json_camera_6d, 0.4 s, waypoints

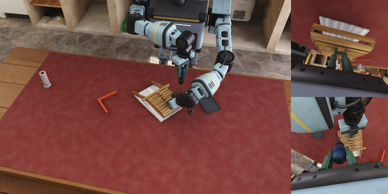R 193 -128 1400, 3 68 74, -80 46 -39, 36. L 136 26 1514, -41 7 91, -79 47 -39, 17. Base. Camera 1241, -3 -67 -74
{"right": {"position": [0.193, -0.128, 1.400], "rotation": [0.601, 0.577, -0.553, -0.799, 0.460, -0.388], "gripper": 0.036}, "left": {"position": [0.136, 0.026, 1.514], "rotation": [0.451, 0.882, 0.135, -0.792, 0.466, -0.394], "gripper": 0.017}, "base": [0.000, 0.000, 0.000]}

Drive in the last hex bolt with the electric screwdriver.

{"right": {"position": [0.192, -0.129, 1.400], "rotation": [0.601, 0.577, -0.553, -0.799, 0.460, -0.388], "gripper": 0.026}, "left": {"position": [0.139, 0.030, 1.517], "rotation": [0.454, 0.881, 0.134, -0.792, 0.468, -0.392], "gripper": 0.010}, "base": [0.000, 0.000, 0.000]}
